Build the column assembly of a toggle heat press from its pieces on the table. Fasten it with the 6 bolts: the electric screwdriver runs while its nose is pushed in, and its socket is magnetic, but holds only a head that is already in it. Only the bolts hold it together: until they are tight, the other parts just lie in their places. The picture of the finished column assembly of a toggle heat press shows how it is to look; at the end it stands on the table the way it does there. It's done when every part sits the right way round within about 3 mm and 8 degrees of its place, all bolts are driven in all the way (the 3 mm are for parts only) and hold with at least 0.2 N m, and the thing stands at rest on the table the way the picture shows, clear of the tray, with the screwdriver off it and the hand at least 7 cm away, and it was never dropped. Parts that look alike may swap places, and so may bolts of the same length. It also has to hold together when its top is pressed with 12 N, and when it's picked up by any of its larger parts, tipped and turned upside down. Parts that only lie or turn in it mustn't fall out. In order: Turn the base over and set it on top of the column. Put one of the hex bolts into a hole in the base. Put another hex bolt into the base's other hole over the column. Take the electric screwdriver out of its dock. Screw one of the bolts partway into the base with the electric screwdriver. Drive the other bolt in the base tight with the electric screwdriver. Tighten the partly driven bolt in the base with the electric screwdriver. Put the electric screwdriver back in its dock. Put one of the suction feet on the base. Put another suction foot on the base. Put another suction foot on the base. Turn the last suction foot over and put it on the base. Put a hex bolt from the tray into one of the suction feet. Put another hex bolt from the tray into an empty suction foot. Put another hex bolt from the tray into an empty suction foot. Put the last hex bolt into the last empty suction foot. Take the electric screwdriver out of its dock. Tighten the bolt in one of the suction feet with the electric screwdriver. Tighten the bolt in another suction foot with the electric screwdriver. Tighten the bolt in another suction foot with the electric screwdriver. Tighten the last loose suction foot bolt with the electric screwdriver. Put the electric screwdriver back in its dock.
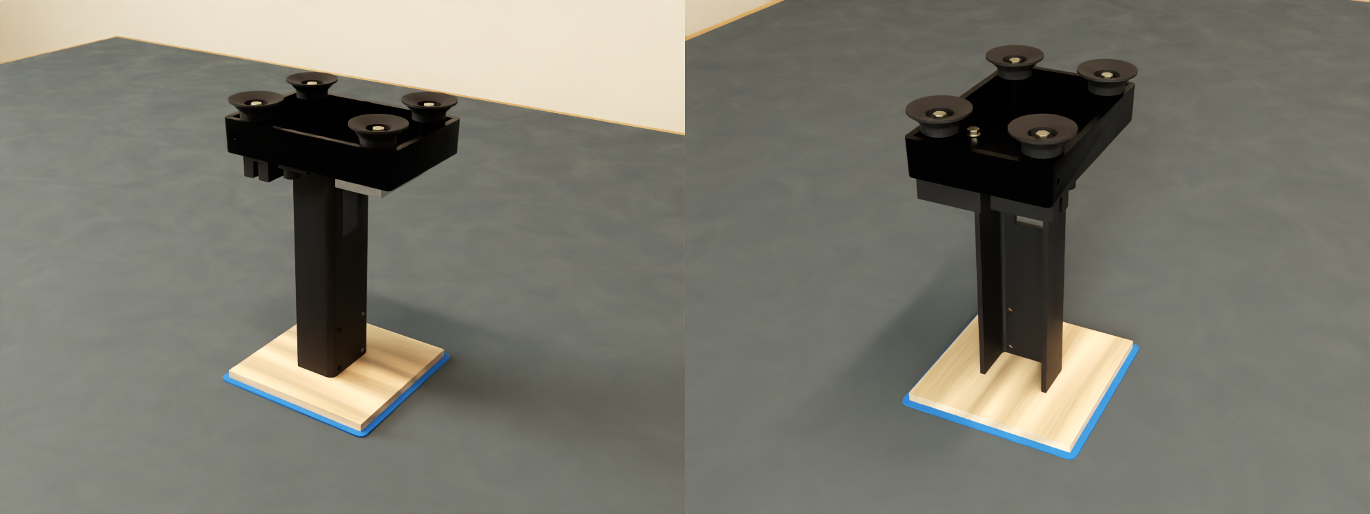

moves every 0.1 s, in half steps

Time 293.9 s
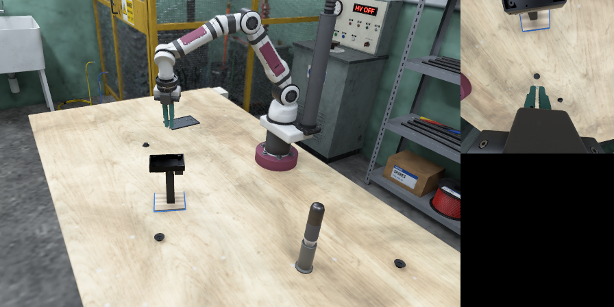C530 R457631525500599512400500502006

R522486391469486501500
R516494387468486499500
R511498384468486499500
R509500383468486499500
R510498388470488498500
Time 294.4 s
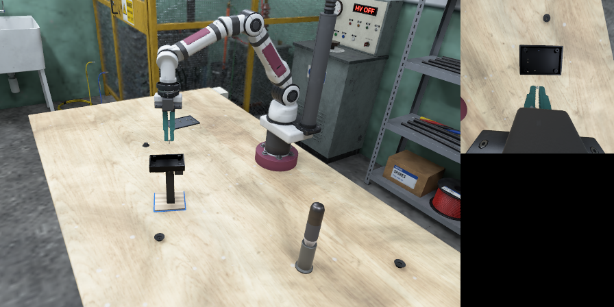C530 R461630496501599486401499490006

R509498399472490498500
R508502416477492499500
R507510439484494501500
R504518463490496501500
R501526483494498500500
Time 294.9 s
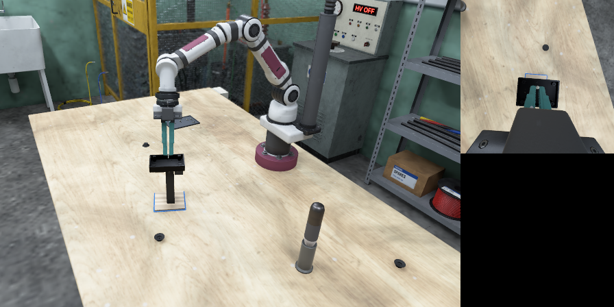C530 R463632480502596473401498484006

R500524494
R499512498
hold
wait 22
R501506498
R502512493
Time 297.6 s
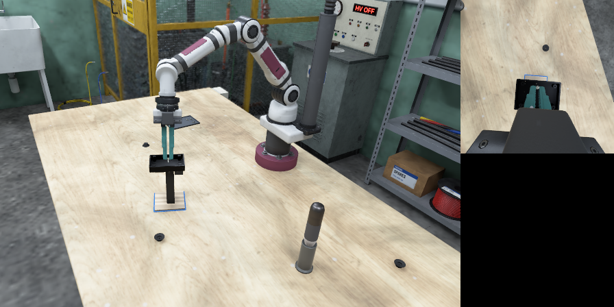C530 R463635479503596472401498484006

R504516493
R501520498
R500518500
R500514500
R500508500
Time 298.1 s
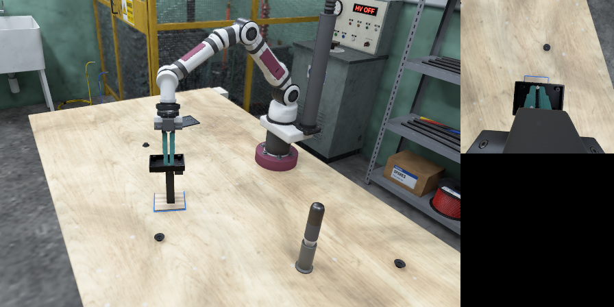C530 R463639478503596472401498484006

hold
hold
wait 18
R500502500499502502500
R500504500495504506500
R500504500495504504500
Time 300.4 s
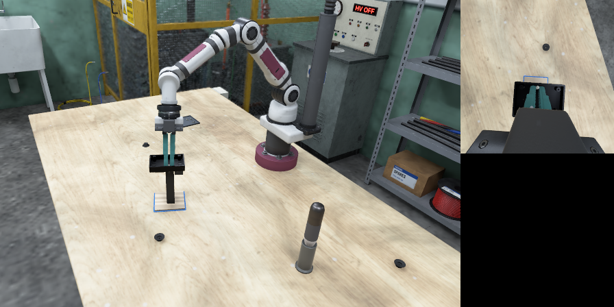C530 R463640478500595470401496486006

R500506500
hold
hold
hold
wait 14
R500500500500500500514
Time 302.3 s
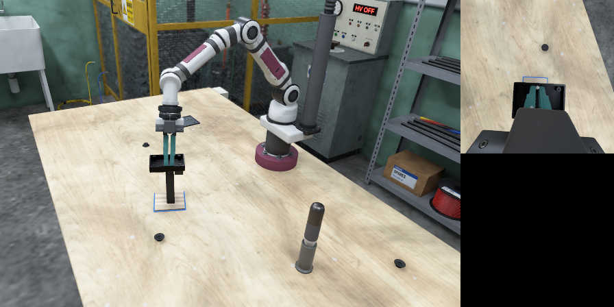C530 R463641478500595469401495487006

R500500500500500500505
hold
R500500500500500500496
R500500500500500500496
hold
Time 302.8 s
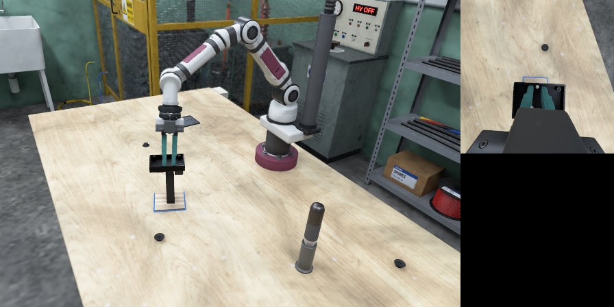C530 R463641478500595469401495487016

hold
R500500500500500500497
hold
hold
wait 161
R500490500
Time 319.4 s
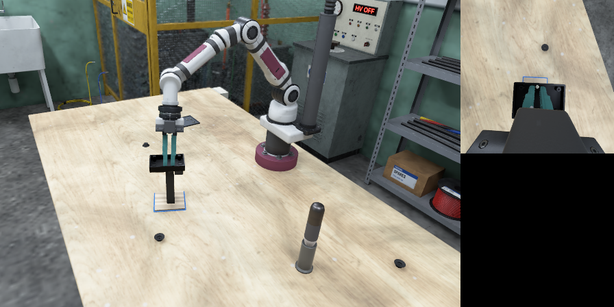C530 R463641478500595469401495487011

R499470502
R499458511
R498460521
R494474537502500501500
R488490558504502501500
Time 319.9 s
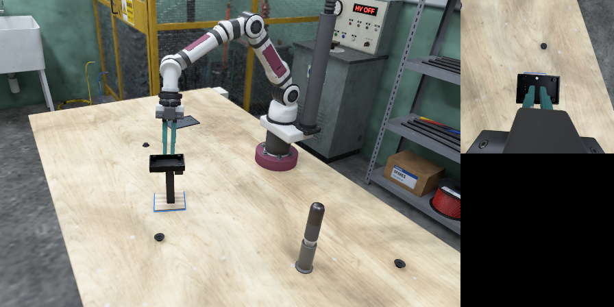C530 R463633482499595469401495487011

R486500577506502500503
R483502595508502500500
R482502606509504502500
R481502610509504502500
R478502609509504502500
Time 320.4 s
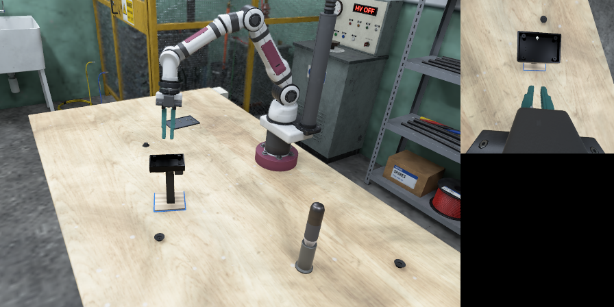C530 R458633510497597475401494490014

R474504608511506501500
R471510605511506501500
R469518599509504502500
R466526594509502502500
R463532593508502500500
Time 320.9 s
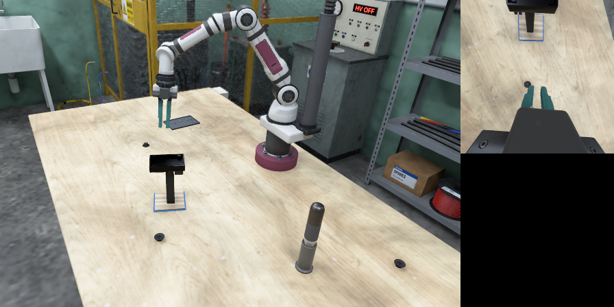C530 R450637536496598482400494493014

R463534593508502500500
R468534595508502500500
R471534598508502500500
R474534600508502500500
R477534603508502500500
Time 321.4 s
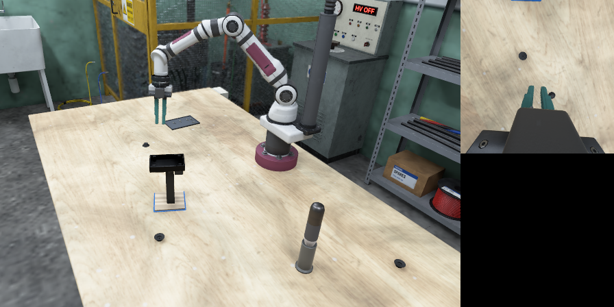C530 R442646562497599487400496494014

R481534604506502500500
R487534604507502502500
R494534606509502502500
R499536609508502500500
R504536610506502500500
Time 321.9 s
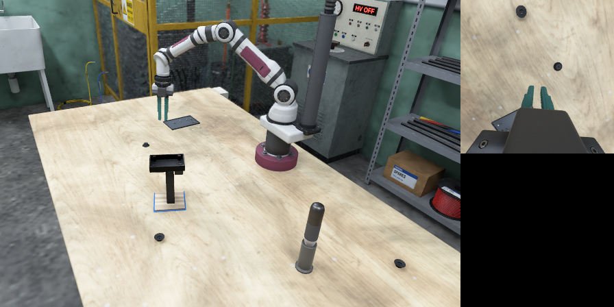C530 R440654587497600491400497496014

R508536610506504500500
R513534611508504500500
R519534611508502498500
R525536610508502498500
R528536606508502500500
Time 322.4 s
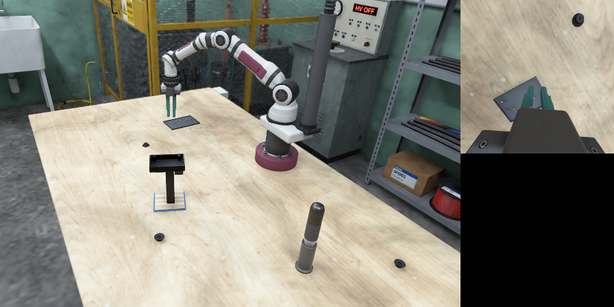C530 R444663616499600496400499498014

R531532603506502500500
R530528587506502498500
R523524564
R514526540504502501500
R507532517
